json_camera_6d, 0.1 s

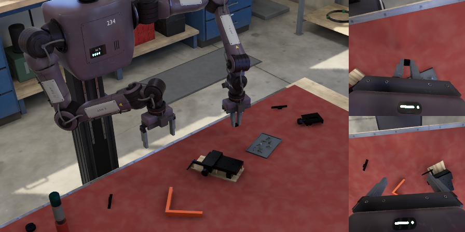R -56 82 1809, 6 83 56, 80 -37 47, 110. L 263 28 2082, 5 83 55, 93 -25 28, 16. Base. Camera 1263, -5 -83 -56
{"right": {"position": [-0.056, 0.082, 1.809], "rotation": [-0.596, -0.421, 0.683, 0.801, -0.371, 0.470], "gripper": 0.110}, "left": {"position": [0.263, 0.028, 2.082], "rotation": [-0.371, -0.498, 0.784, 0.927, -0.247, 0.282], "gripper": 0.016}, "base": [0.000, 0.000, 0.000]}

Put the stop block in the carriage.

{"right": {"position": [-0.056, 0.083, 1.810], "rotation": [-0.596, -0.422, 0.683, 0.801, -0.370, 0.471], "gripper": 0.110}, "left": {"position": [0.254, 0.040, 2.059], "rotation": [-0.041, -0.551, 0.833, 0.998, -0.063, 0.007], "gripper": 0.000}, "base": [0.000, 0.000, 0.000]}
